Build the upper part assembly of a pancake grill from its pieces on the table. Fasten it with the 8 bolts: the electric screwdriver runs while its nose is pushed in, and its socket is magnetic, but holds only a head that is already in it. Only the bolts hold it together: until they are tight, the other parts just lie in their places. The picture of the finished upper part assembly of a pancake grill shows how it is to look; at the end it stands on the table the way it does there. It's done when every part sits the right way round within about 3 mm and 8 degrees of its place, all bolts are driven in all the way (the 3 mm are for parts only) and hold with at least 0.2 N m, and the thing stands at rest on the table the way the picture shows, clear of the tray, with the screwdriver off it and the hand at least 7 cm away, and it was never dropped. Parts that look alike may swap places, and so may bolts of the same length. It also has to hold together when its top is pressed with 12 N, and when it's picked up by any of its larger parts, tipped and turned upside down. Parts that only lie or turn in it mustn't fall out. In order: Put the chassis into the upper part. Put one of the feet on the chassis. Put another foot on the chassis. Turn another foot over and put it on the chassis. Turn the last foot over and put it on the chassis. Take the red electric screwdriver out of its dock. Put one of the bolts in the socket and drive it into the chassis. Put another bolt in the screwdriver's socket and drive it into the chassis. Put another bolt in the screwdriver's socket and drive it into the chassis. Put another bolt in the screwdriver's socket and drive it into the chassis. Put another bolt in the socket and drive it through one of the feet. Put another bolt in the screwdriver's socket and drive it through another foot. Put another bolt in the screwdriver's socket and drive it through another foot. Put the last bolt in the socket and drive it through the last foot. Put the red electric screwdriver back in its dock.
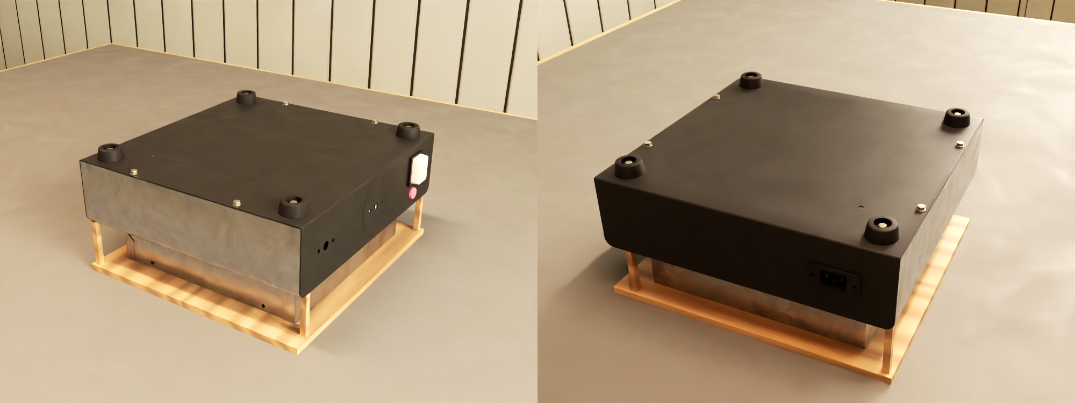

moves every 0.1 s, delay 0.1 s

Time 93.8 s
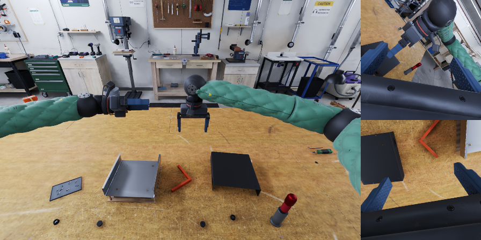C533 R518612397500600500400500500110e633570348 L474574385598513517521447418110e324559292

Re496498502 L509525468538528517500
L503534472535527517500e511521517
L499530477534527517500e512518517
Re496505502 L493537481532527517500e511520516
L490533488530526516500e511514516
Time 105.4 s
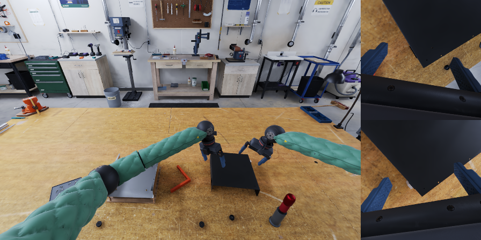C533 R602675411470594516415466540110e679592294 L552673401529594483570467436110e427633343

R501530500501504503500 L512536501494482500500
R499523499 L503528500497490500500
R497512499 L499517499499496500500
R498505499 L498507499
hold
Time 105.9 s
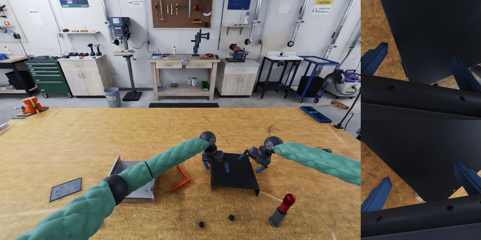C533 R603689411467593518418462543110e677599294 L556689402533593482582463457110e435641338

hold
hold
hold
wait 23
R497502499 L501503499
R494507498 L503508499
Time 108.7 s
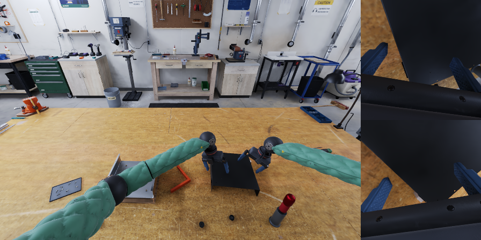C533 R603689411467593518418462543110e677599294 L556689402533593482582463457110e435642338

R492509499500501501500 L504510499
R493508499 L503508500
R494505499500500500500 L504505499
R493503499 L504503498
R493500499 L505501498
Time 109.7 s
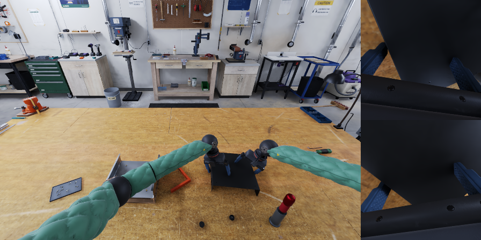C533 R599694412468593519418463543110e675602296 L560694402532593482583463458110e439642338

R484489500 L514490496
R483484499 L513485495
R482483499 L512483495
R483484498 L512485495
R484488499 L513489496
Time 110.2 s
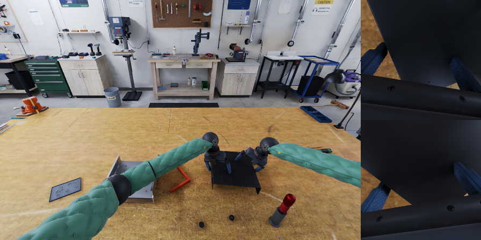C533 R599689411469593519417464542110e675599295 L560689402531593482584464459110e438641338

hold
hold
hold
hold
hold
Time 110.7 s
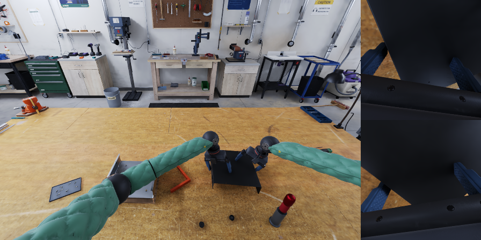C533 R599688411469593519417464542110e676598295 L560688402531593482584464459110e438640339

hold
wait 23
R481492498498503503500 L510492496502503498500
R476483496498506503500 L504483497502506497500e511496503
R471474494499508504500 L499475498502509497500
R468468493499510504500 L495469499502511497500
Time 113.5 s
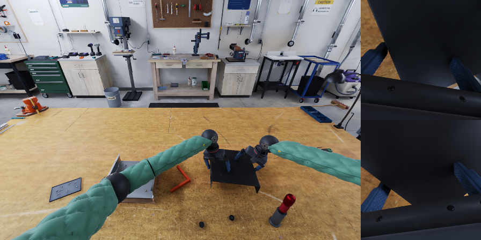C533 R597685410470593520419464546110e676598295 L557685402531593481582464456110e437640339

R466466493499511504500 L492466499502512497500
R465464493499511504500 L491466499501513497500
R464465494500511504500 L491467498501513497500
R462466494500511504500 L489468498501512497500
R459469494500511504500 L486471496501512496500
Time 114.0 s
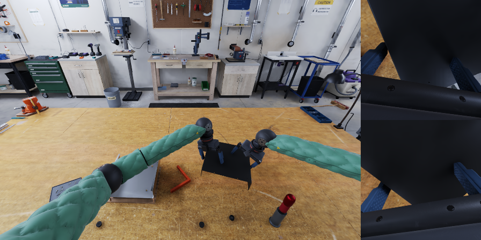C533 R587670406474593525428464559110e678593294 L546669405526594476574465442110e430632344

R456473494500510504500 L483476495501512496500e493494503
R453476494500509504500 L480479495501512496500
R452479494500509505500 L479482494501511496500
R451482493500511505500e482508525 L477485494501512496500
R450485492501513504500 L477488495500515497500
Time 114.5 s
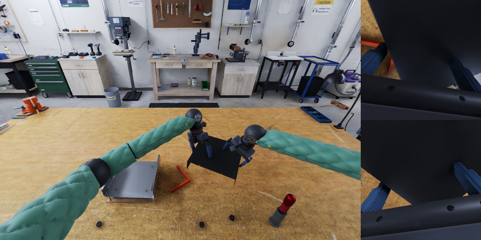C533 R570659401478593529438464570110e675593299 L530659406522594473564465431110e419626345

R450487492501514504500 L477490496500517497500
R449488493501515505500 L478491496500517496500e488484505
R448489493501515505500 L477493495500516496500e484480505
R449490494501513505500 L478493494500515496500
R449491494502513504500 L477495493500515496500e487488502
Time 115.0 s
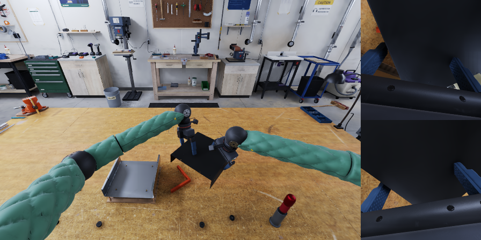C533 R550656394486593534456464582110e667597310 L512655408514594469546466418110e407618346

R450492496502513504500 L478497493499515496500e485482503
R449493497502512505500 L476497493499515496500
R450494498502512505500 L477498492499514496500
R451495498502512504500 L477499491499513496500e488493498
R451495499502512504500 L477499491498514497500e485483501
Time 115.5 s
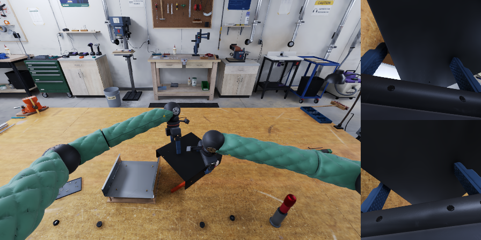C533 R529655389492593536473463589110e653605323 L495654410507594467529466410110e395609346

R450495499502512504500 L476499491498514497500
R450495499502513504500 L476500490498515496500
R451494500503514504500 L475499490498515496500
R451495500503514504500 L475500489498515497500e488487498
R451496500503515504500 L476500489498516497500e488480499
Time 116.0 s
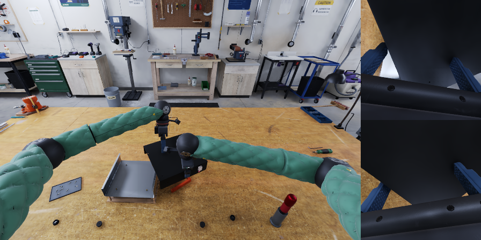C533 R507654383500593537492463592110e632613335 L478653411500594467511467406110e384601344

R452495501503515504500 L477499490498517497500
R453496502503515504500e449508520 L477501489497516497500
R455497502503513503500e453495523 L477502488497514497500
R456497504503511503500e455487523 L475502487497513497500
R457496505503509503500e458482522 L473501487496511497500
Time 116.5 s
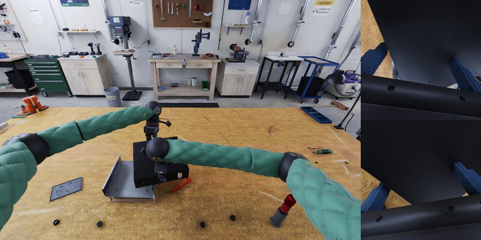C533 R484655378508592537511462592110e607617345 L462654412493595469490468406110e376593341

R458497504503509504500e458482520 L472502486496510498500
R459497504504510504500e458480518 L471501486496510498500
R459498505504510503500 L472502486496511498500
R459499505504511503500e454488511 L472504487496512498500
R459501505504513503500e453486510 L473505487496513499500
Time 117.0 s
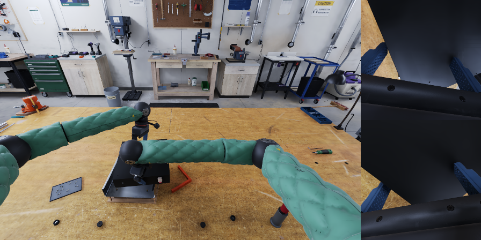C533 R463657374511593536523462590110e585608355 L445655411488595470477468408110e366591335

R462500506504513502500e454489507 L474505487496513499500
R470502507504510502500e463491505 L479507487496511499500
R482505509504507503500e477490504 L487510487
R495504511504505503500 L496509488495505499500
R501500512504504502500e497496501 L501506488
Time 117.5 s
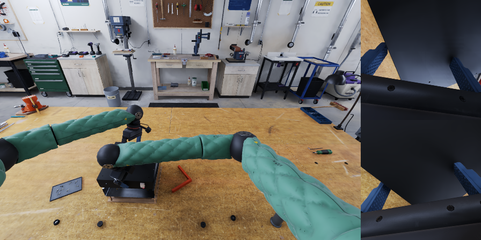C533 R447660372515593535535462586110e566603358 L435658410484595472466468411110e361590331

hold
L501501488496503499500
L500501488
hold
hold
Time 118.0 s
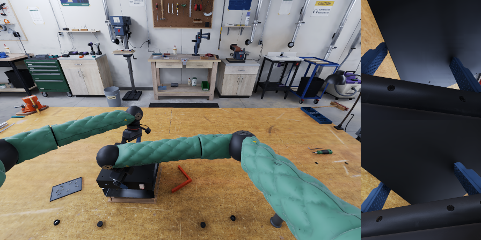C533 R446661372516593534535462586110e564602359 L434659410484595472465468412110e360590330

hold
hold
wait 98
R505500513503504501500 L503506488495503498500
R506504513502504500500 L505512488494504497500
R506505513 L505513488494504497500
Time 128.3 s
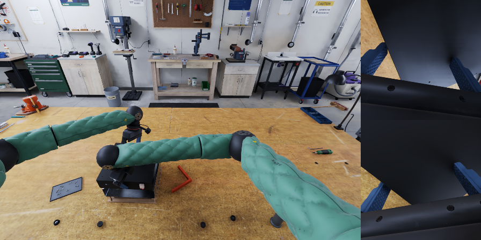C533 R447661372516593534535462586110e564602359 L434660410484595472465468412110e361591331

R504504513503504501500 L503510488
R504502513 L502507488
R503501514 L502505488
L502503489
R503497515 L502502490
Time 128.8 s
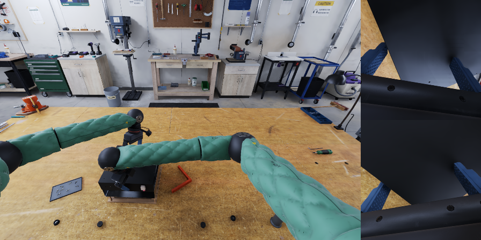C533 R447665372517593533535463586110e564603358 L435664410486594470464467412110e362593331

R503496516 L502501491495503499500
R504497516 L502502490
R504497515503504501500 L502503490494503499500
R504498515502504501500 L502504490
L502504490494503499500
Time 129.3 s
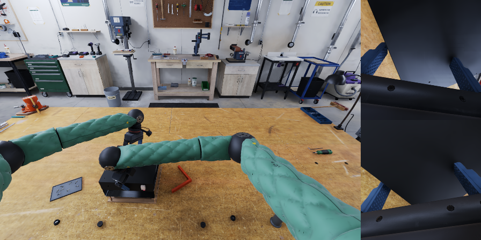C533 R447666373517593531535464587110e564604358 L435665411486594469465466413110e363593332

R504499515503503502500 L502503489
R504500514 L502504489495503499500
R504501513 L502504488
R503501513 L502503488
hold
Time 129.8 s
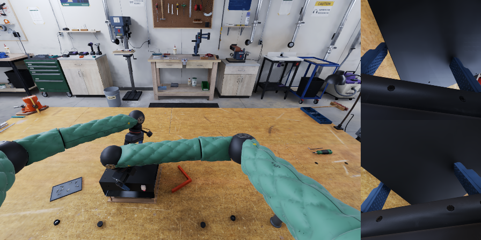C533 R447667373517594529535467588110e564605358 L435667411485593467465464414110e364594333

hold
hold
L502500488
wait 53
L502501488
R503501513 L502505488
R503507513 L501511488
